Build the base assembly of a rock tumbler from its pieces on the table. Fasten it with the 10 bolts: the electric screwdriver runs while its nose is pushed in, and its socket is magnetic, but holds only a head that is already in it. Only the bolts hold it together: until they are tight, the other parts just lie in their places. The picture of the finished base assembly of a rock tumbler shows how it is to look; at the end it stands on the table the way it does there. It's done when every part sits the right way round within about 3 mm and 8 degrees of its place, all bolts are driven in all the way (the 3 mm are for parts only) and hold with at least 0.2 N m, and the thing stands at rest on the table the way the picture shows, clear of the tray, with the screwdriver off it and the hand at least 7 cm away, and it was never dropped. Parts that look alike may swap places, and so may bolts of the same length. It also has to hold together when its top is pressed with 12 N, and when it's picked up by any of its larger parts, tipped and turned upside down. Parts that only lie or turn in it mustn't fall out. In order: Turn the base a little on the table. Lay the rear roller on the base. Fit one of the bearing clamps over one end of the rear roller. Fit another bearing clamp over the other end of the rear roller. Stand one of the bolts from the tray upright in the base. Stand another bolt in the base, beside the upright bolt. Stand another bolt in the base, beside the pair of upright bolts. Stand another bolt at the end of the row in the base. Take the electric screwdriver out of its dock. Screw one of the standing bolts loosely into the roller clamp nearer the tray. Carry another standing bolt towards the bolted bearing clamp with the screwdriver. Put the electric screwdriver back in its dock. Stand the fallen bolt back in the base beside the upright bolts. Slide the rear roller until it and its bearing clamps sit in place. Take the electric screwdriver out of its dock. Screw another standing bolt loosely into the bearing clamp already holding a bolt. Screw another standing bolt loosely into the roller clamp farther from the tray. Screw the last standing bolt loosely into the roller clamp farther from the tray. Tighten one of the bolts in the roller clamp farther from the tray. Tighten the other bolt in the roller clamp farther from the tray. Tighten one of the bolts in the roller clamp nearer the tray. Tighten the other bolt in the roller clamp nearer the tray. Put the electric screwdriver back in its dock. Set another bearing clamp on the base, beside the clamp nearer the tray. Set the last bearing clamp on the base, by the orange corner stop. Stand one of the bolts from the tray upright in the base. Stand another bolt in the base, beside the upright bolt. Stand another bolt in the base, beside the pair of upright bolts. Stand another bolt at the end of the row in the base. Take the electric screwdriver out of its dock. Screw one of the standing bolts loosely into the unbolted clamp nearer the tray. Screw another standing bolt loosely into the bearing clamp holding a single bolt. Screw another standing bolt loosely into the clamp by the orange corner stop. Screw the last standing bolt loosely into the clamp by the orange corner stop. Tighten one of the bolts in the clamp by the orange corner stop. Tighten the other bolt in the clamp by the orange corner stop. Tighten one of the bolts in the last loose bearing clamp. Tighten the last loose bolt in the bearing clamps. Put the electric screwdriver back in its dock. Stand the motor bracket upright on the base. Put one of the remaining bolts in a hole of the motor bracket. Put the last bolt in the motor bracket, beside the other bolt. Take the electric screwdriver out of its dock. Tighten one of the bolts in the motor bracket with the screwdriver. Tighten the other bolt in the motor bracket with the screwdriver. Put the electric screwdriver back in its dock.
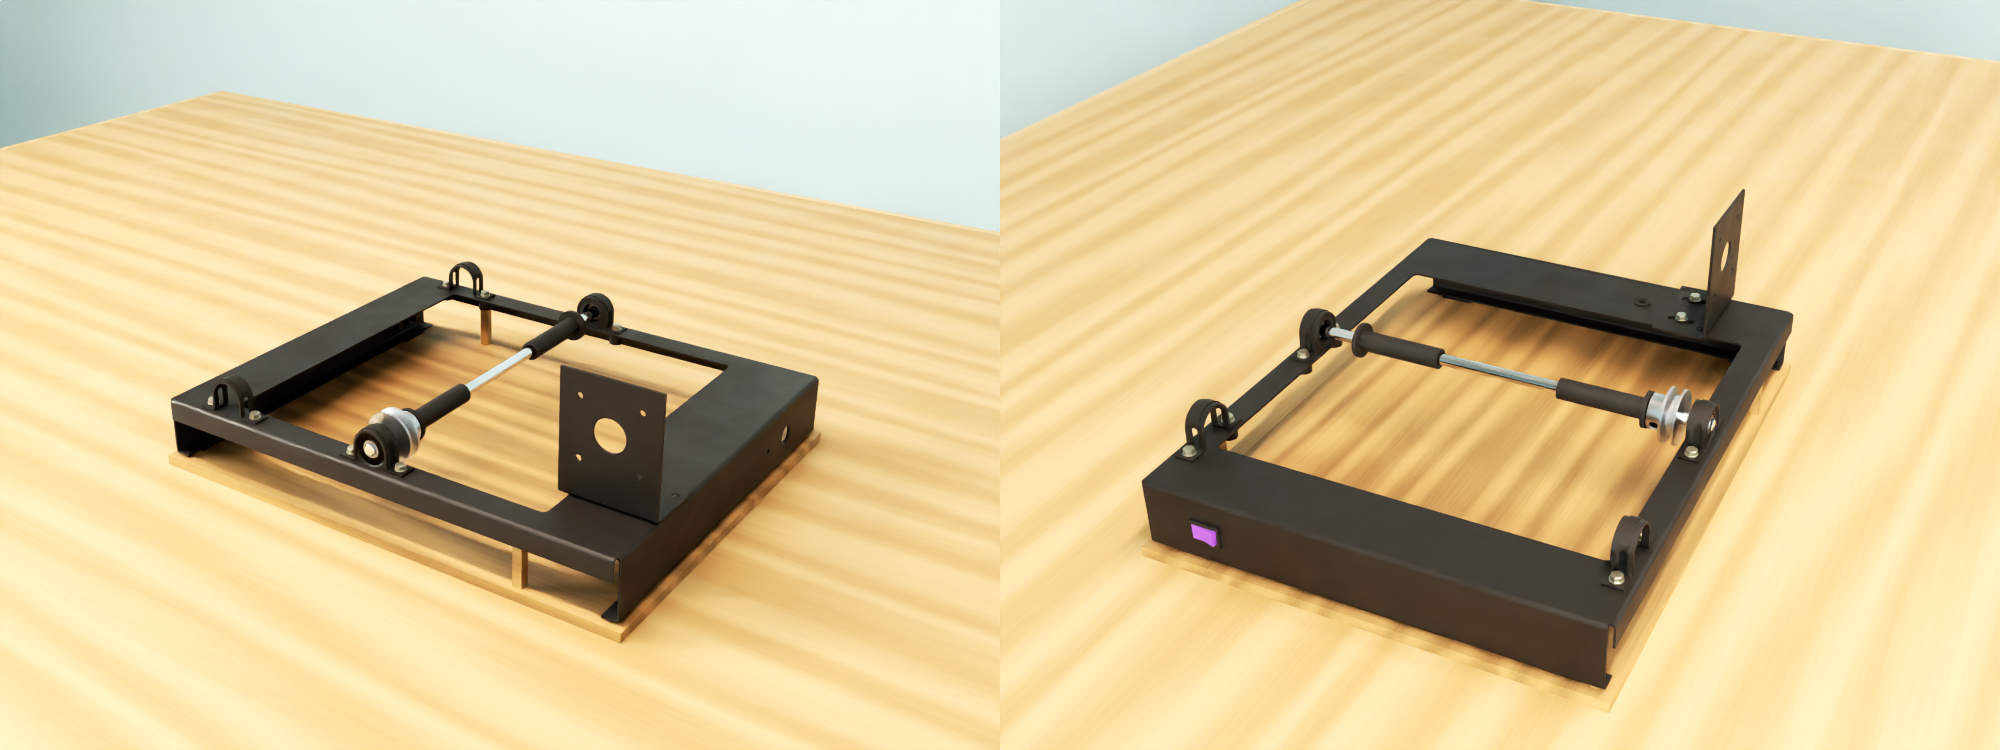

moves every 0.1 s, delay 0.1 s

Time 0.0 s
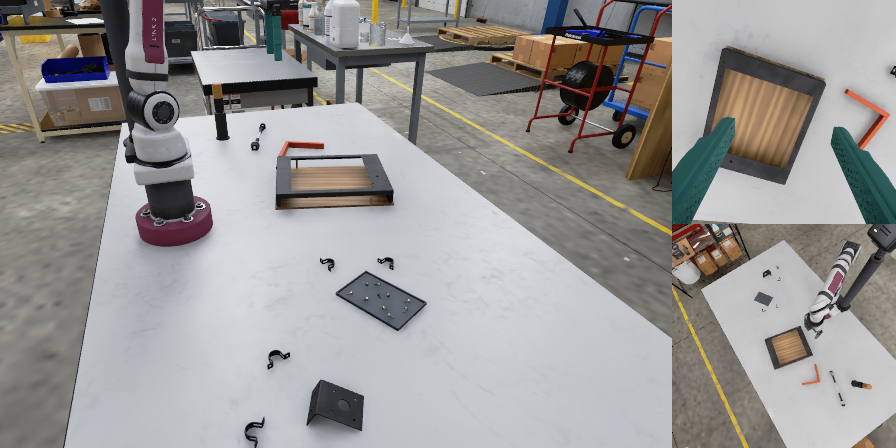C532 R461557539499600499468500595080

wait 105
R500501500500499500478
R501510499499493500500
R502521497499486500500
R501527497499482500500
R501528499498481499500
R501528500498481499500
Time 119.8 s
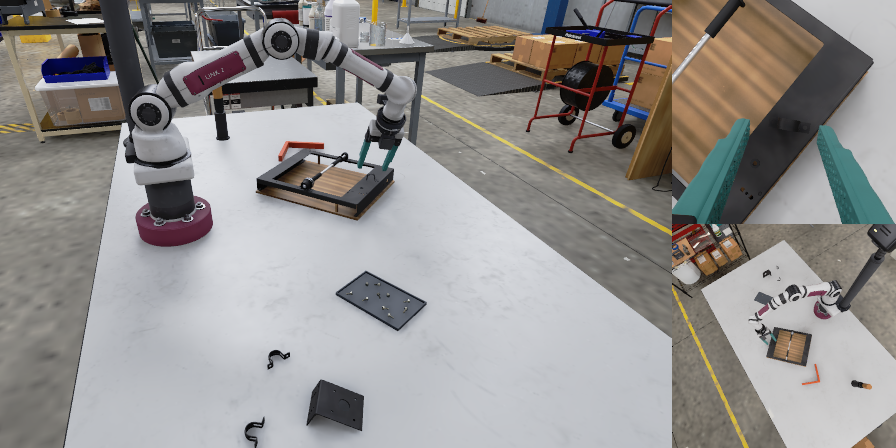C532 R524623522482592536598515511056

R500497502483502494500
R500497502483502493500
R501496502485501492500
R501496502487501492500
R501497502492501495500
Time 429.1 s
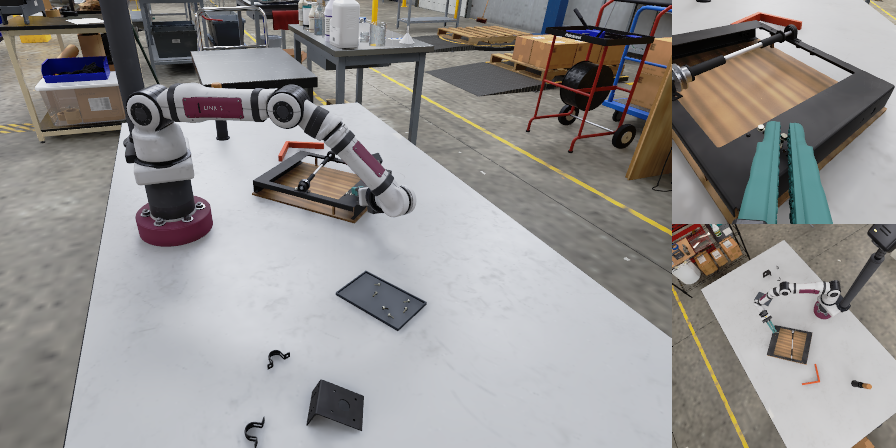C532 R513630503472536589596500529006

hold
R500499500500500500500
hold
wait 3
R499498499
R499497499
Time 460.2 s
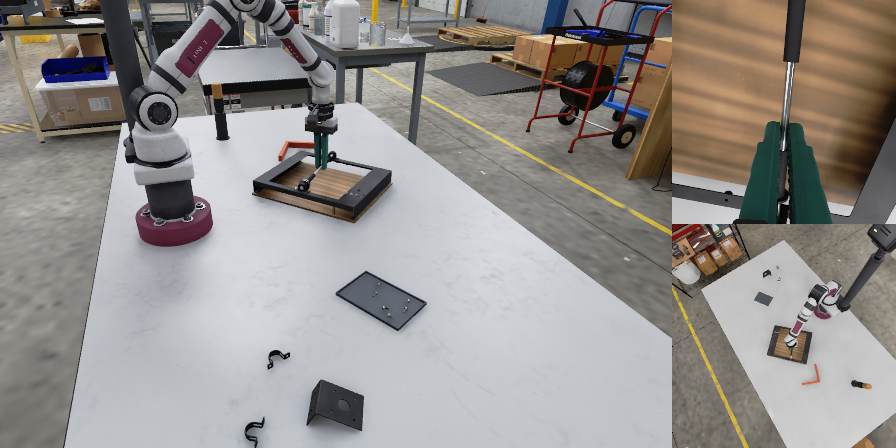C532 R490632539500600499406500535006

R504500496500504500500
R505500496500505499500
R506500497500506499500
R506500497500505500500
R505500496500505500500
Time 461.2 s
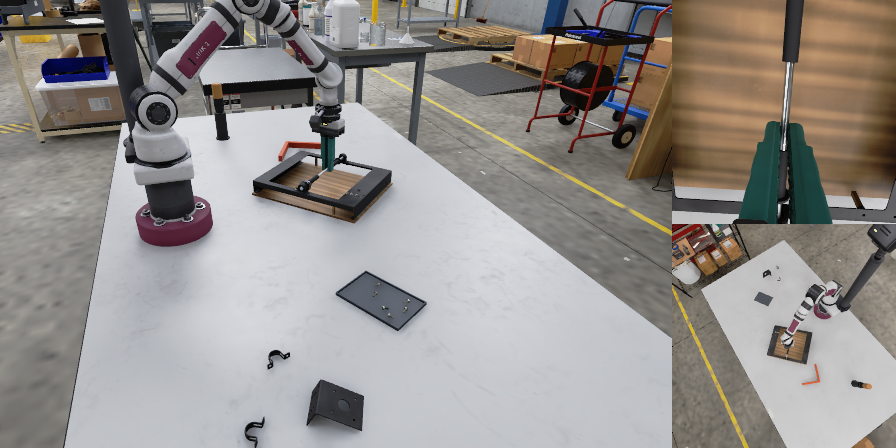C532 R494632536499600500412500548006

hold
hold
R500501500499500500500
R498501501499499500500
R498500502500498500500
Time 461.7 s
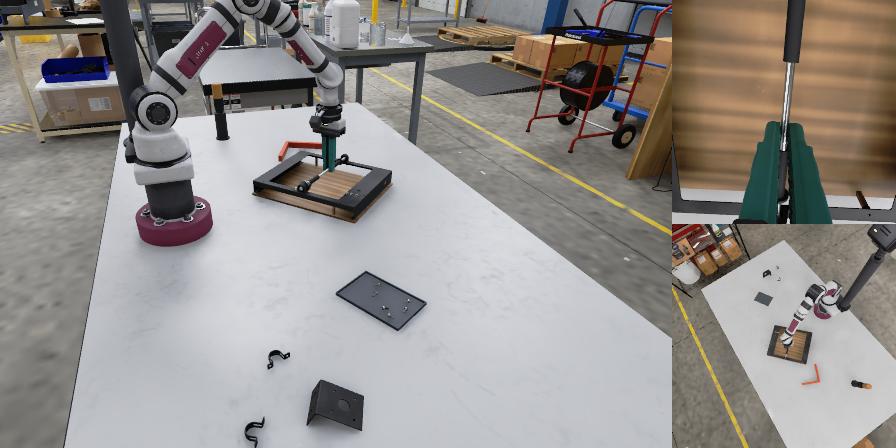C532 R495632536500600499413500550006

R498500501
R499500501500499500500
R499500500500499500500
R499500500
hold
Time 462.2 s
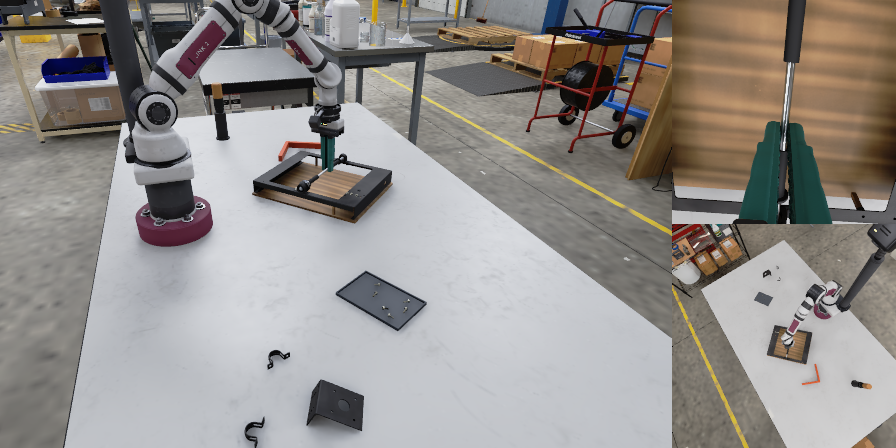C532 R494632536500600499412500548006

hold
hold
hold
hold
hold
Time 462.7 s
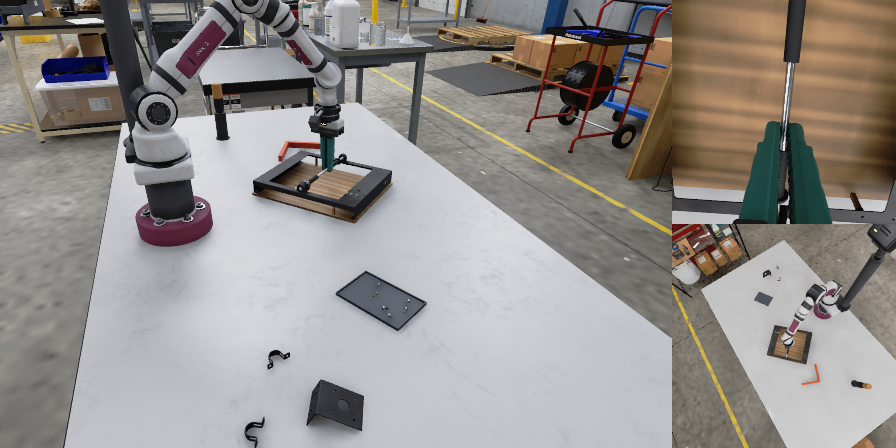C532 R494632536500600499412500548006

hold
hold
hold
hold
hold
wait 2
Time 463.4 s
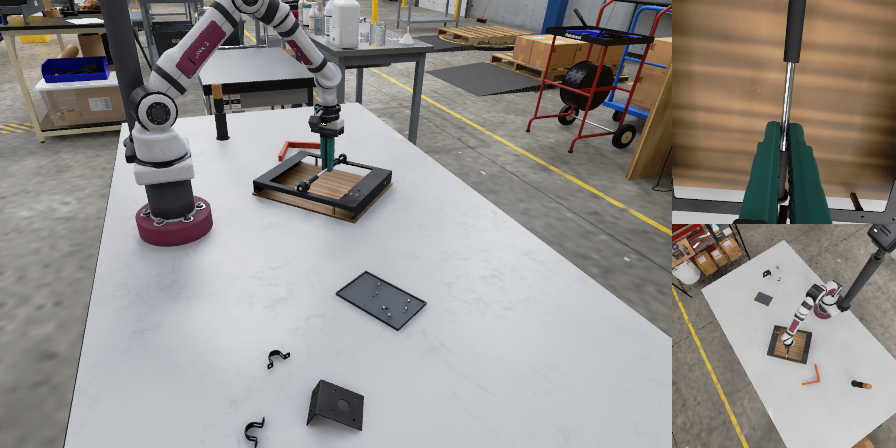C532 R494632536500600499412500548006

hold
hold
hold
hold
hold
hold
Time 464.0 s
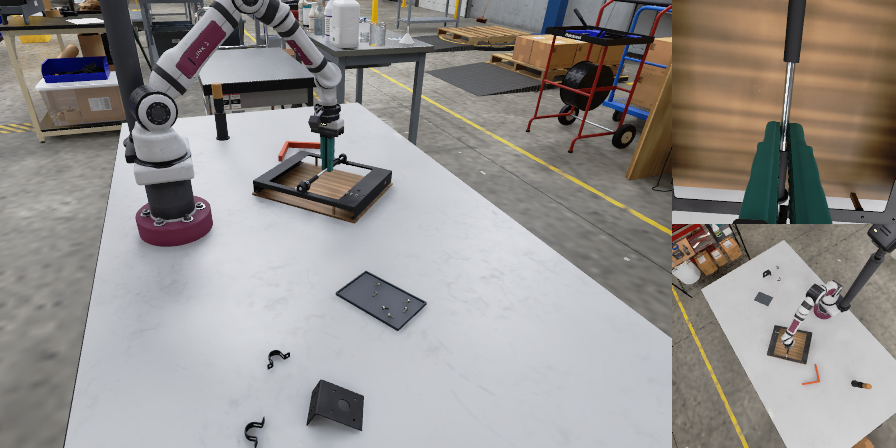C532 R494632536500600499412500548006

hold
hold
hold
hold
hold
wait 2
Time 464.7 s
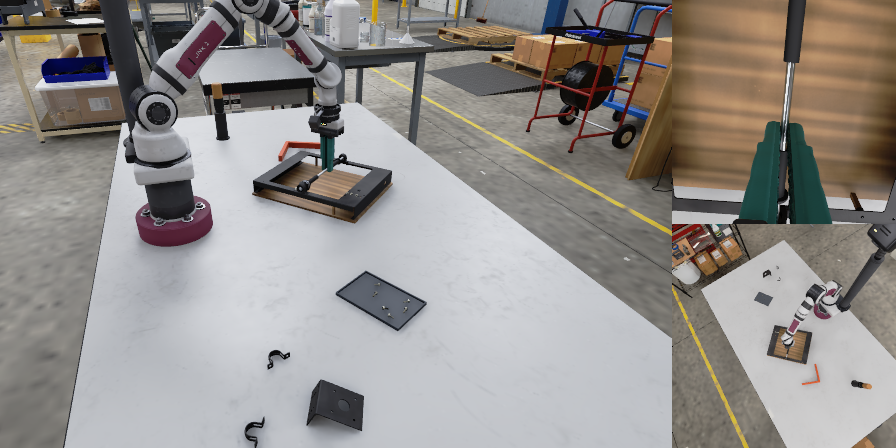C532 R494632536500600499412500548006

hold
hold
hold
hold
hold
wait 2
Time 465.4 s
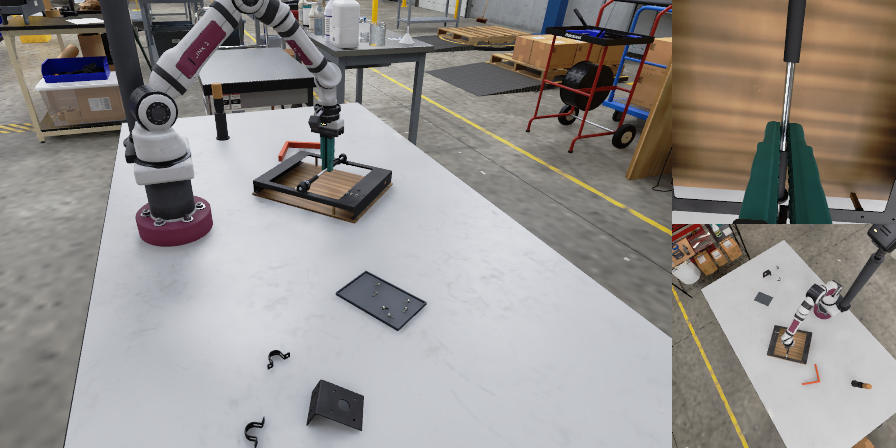C532 R494632536500600499412500548006

hold
hold
hold
hold
hold
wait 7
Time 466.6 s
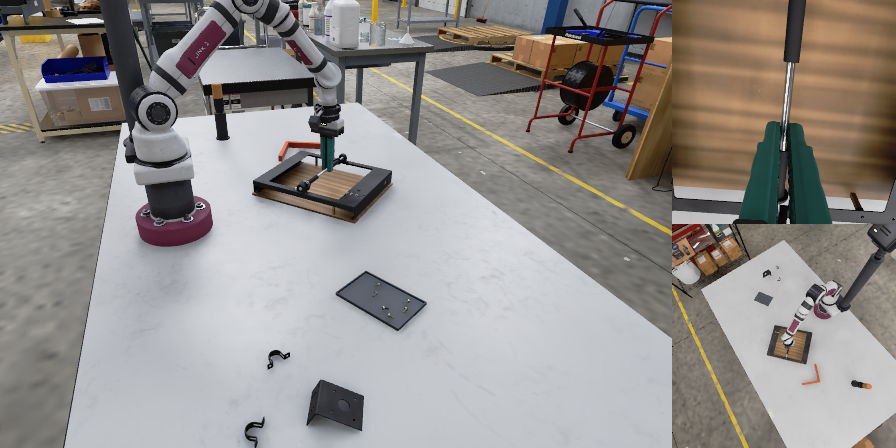C532 R494632536500600499412500548006

hold
hold
hold
hold
hold
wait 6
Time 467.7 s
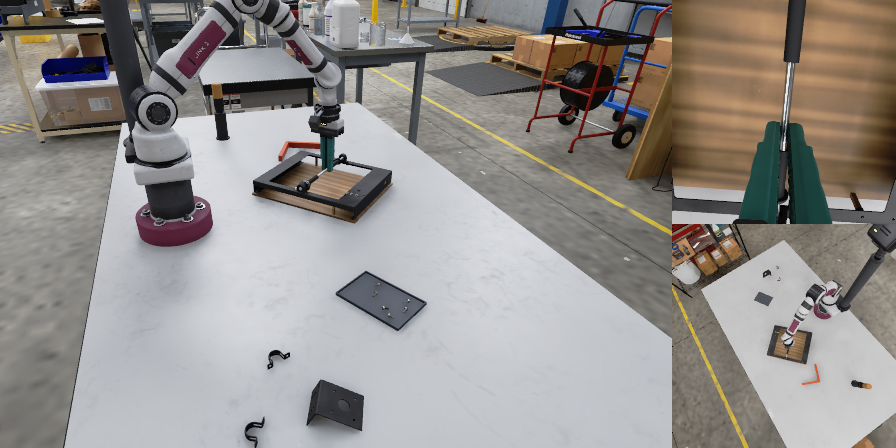C532 R494632536500600499412500548006

hold
hold
hold
hold
hold
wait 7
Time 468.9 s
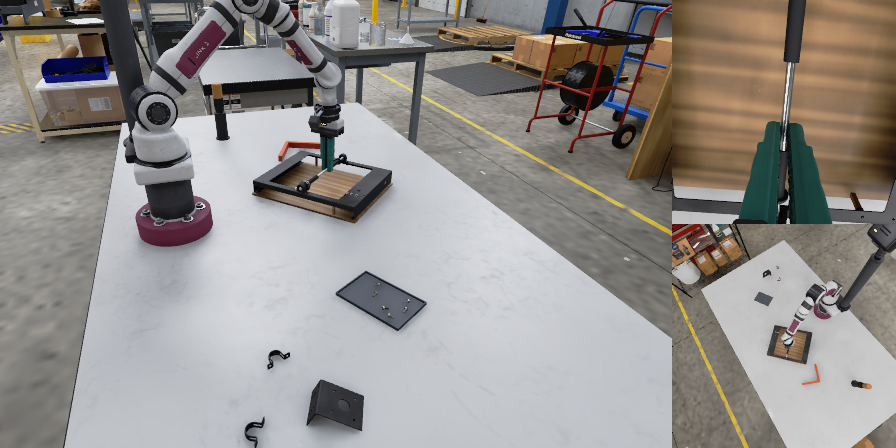C532 R494632536500600499412500548006

hold
hold
hold
hold
hold
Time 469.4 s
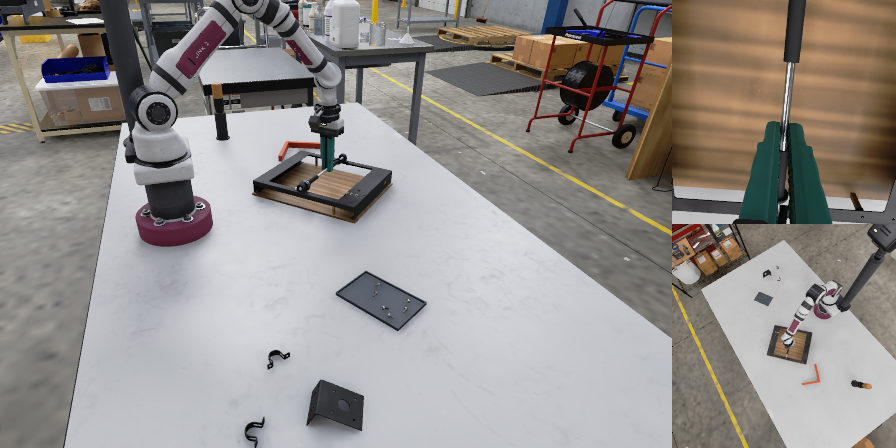C532 R494632536500600499412500548006

hold
hold
hold
hold
hold
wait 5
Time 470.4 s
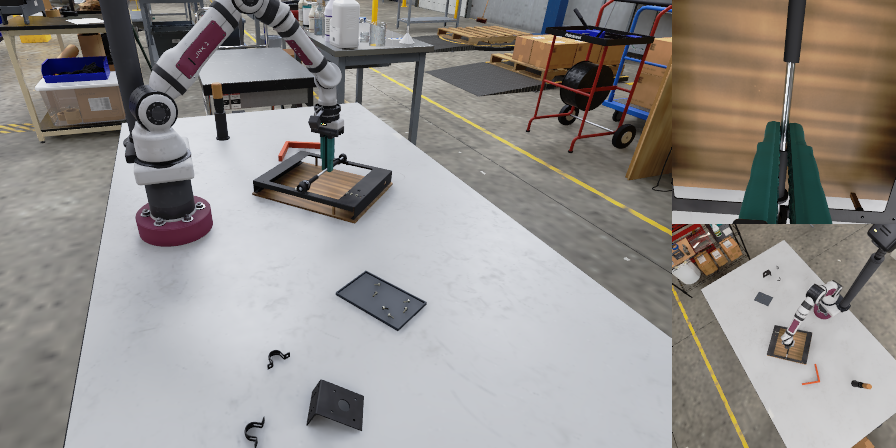C532 R494632536500600499412500548006

hold
hold
hold
hold
hold
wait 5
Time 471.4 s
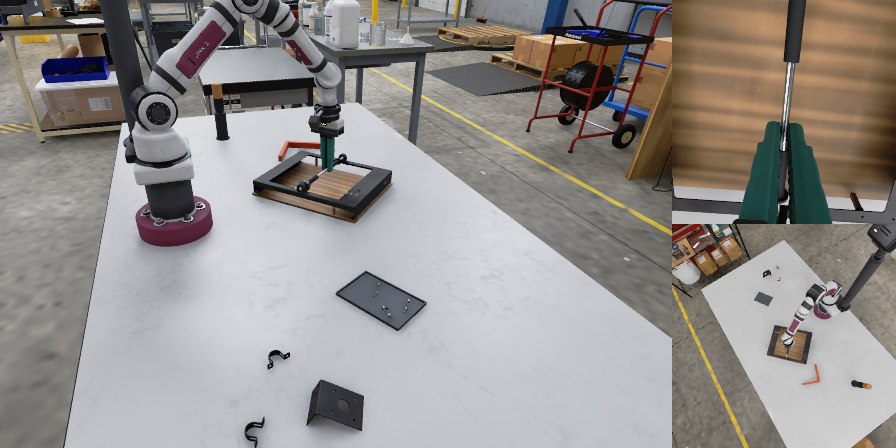C532 R494632536500600499412500548006

hold
hold
hold
hold
hold
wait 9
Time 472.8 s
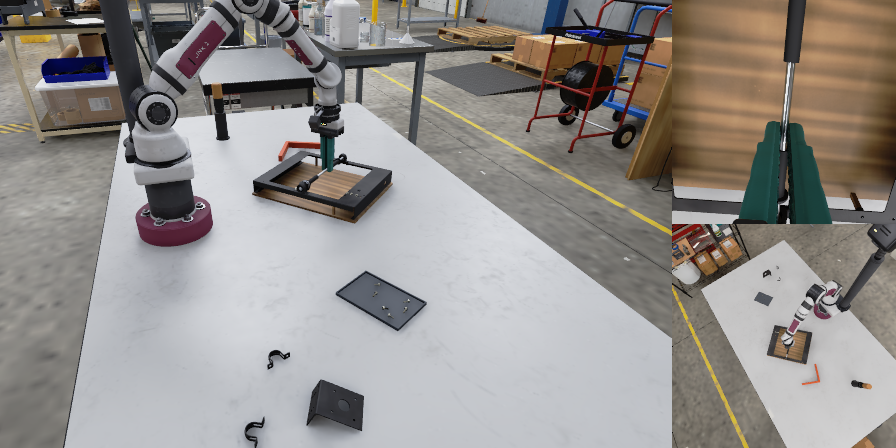C532 R494632536500600499412500548006

hold
R500500500500500500514
R500500500500500500508
hold
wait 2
R500499500
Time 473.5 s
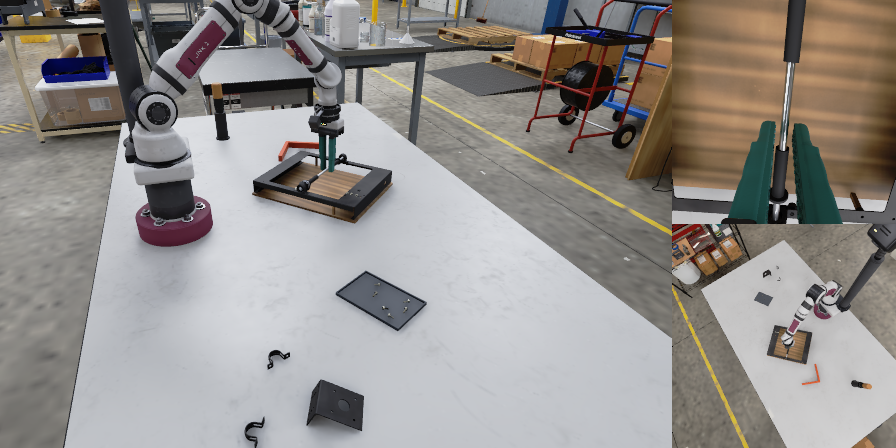C532 R494632536500600499412500548014

R500496500500500500506
R500492500
R500488500500500500529
R500482500
R500476500
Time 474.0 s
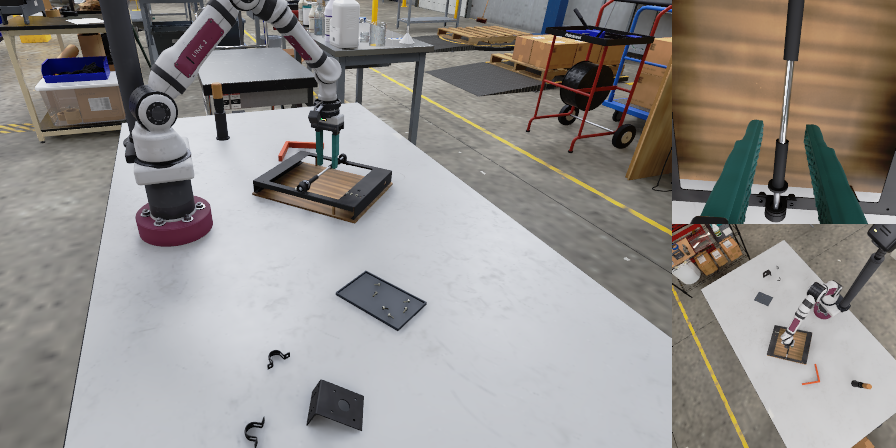C532 R494628536500600499412501548041

R500473500
R500473500
R500480500
R500491500
hold
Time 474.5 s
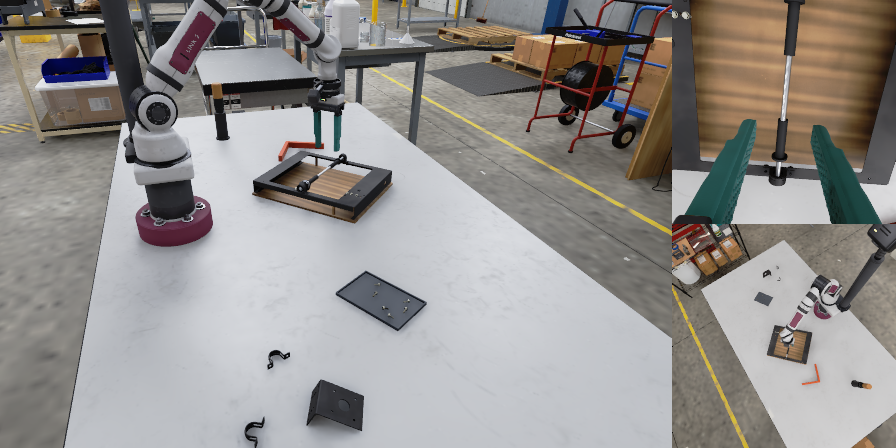C532 R494615536500600499412501548046

R500500500
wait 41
R494498505502503501525
R484494514505509502500
R478490521507513503500
R476489524508515504500
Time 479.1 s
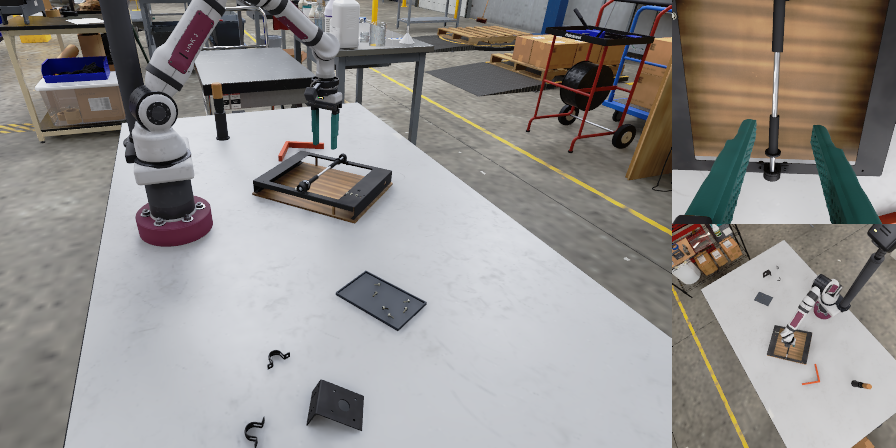C532 R491614539499600502415498553051

R476489525509516505500
R477489526509516506500
R476489526508516507500
R473490526508516508500
R472490526508516508500
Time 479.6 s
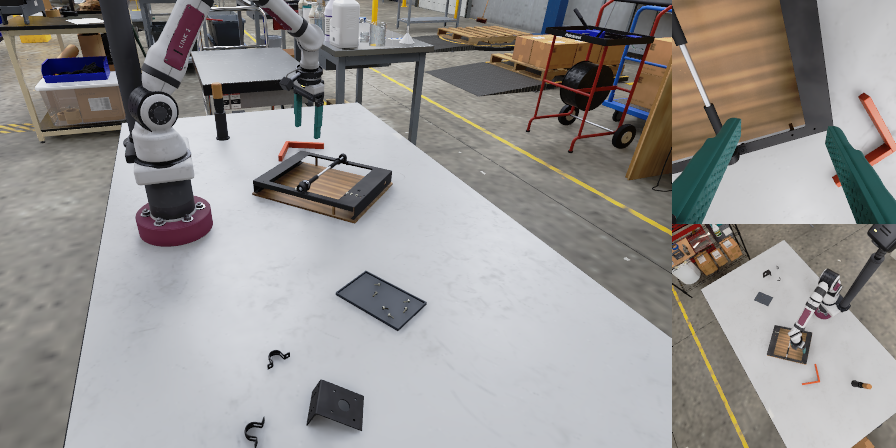C532 R479608552493598518434483573071

R474490526507515509500
R475489527507515510500
R474488527507516510500
R473489526506515510500
R474490526506515511500
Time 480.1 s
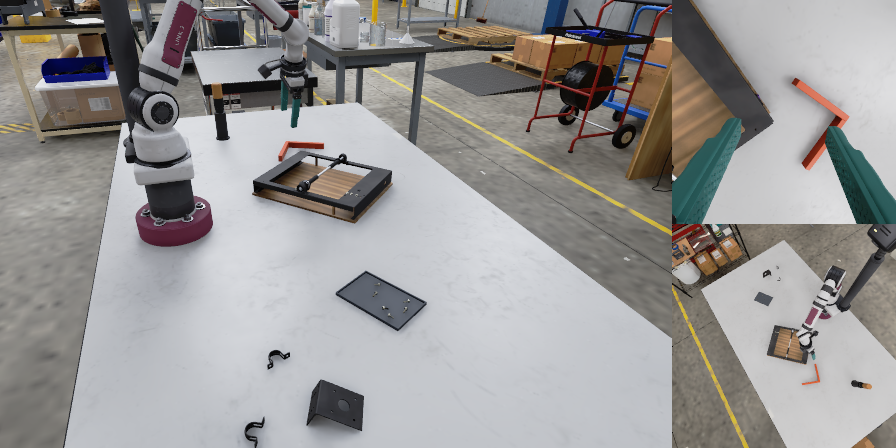C532 R466604564487594531459467585071

R474492526506515512500
R473492525505514512500
R473492525504514513500
R474493526504514513500
R474494527504514514500
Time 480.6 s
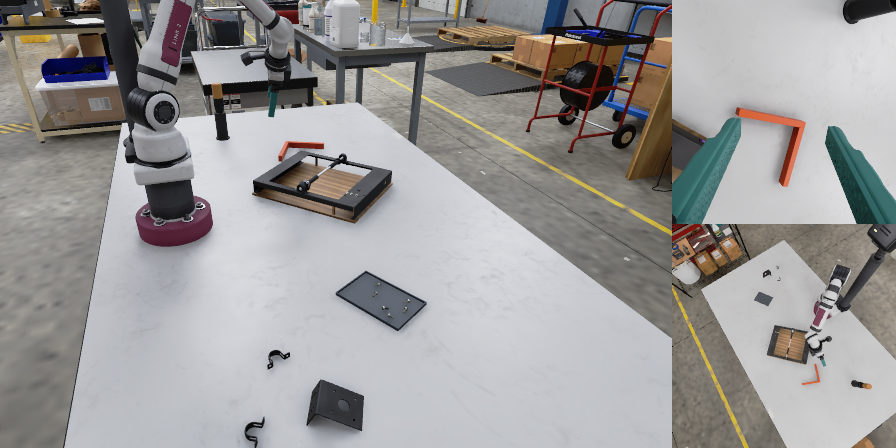C532 R452599577479588543490455589071

R474493526503513514500
R474493526503513514500
R473494527502513514500
R473495526502512515500
R474495526502512515500
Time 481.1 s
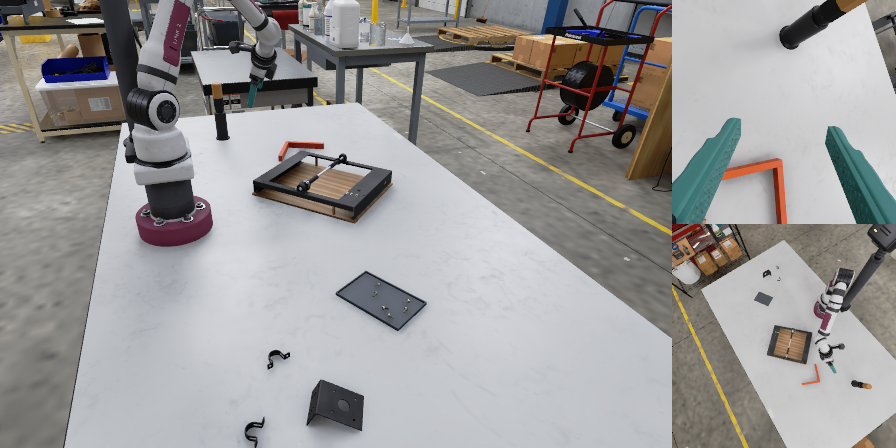C532 R436596593470579553527453584071

R476495526501512515500
R476496526500512515500
R475496526500512516500
R474495526500511516500
R474496525499511516500
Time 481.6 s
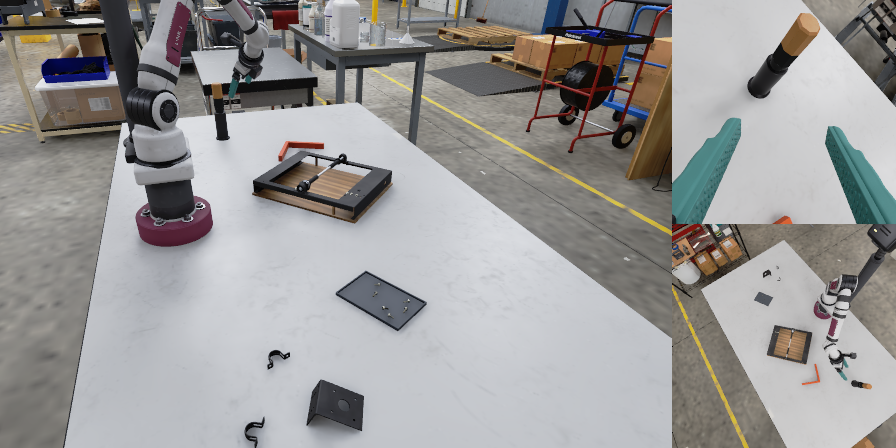C532 R423593606462570561556465575071

R474497525499511516500
R475498525499511516500
R476499525498510516500
R478499524498509515500
R480500522498509514500
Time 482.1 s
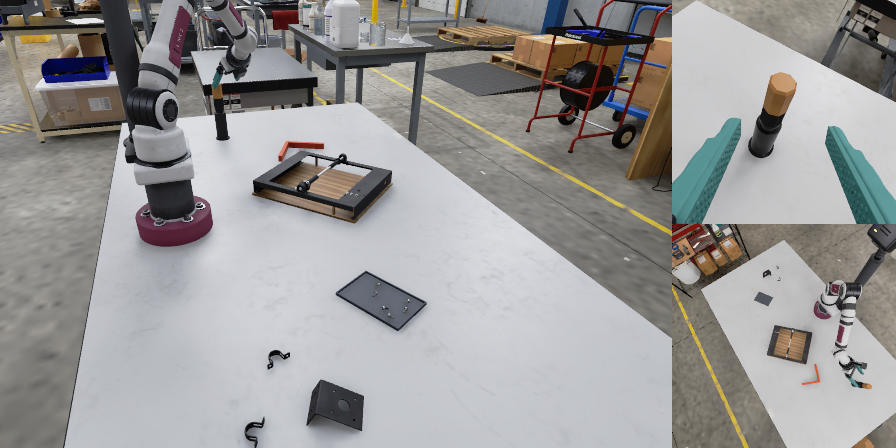C532 R409592619456561566577487563071

R485500516499507511500
R493500508
hold
hold
hold
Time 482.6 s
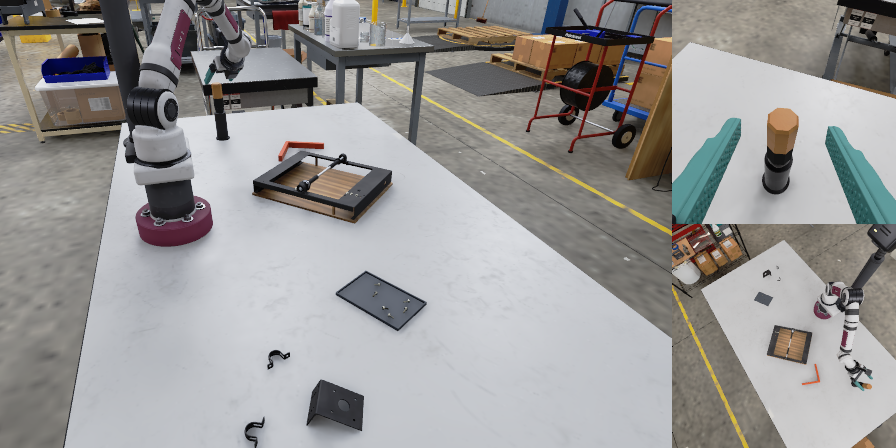C532 R403593626454556569583500556071

hold
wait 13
R499503501500500500480
R497513504
R494523507500499500500
R494529508
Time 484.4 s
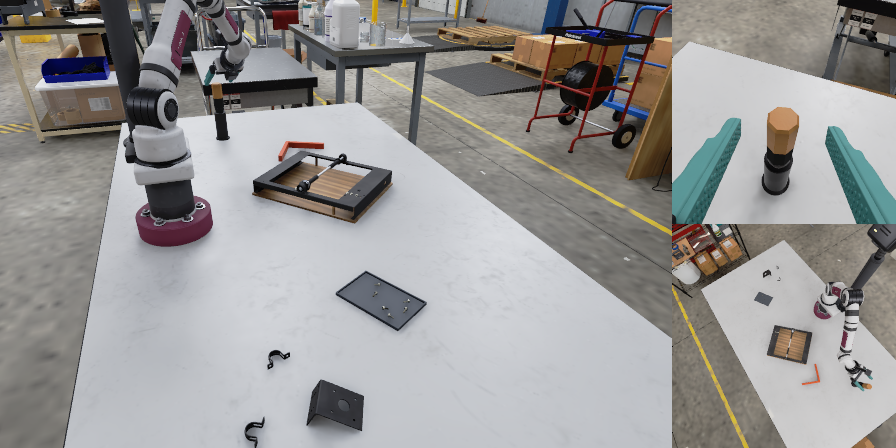C532 R403595626454556569583500556070

R495530508500499500500
R495528507
R495524506
R496520505
R498517505
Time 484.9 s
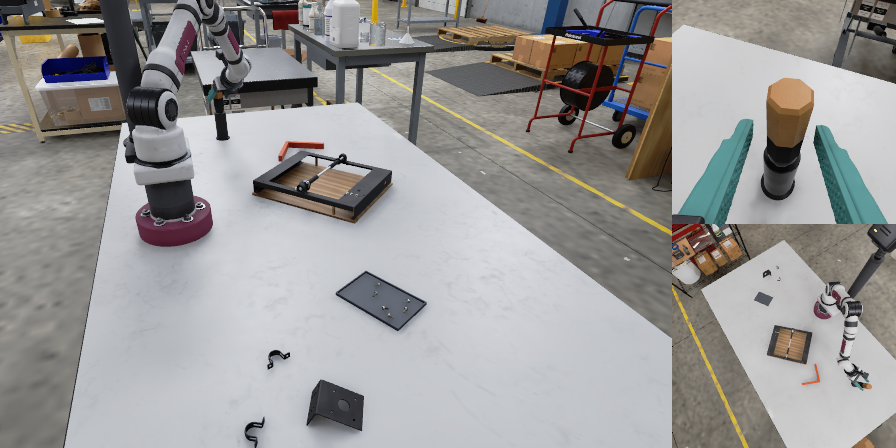C532 R399610630452556568582500557051

R498514504
R499510503
R499505501
R500501500
hold
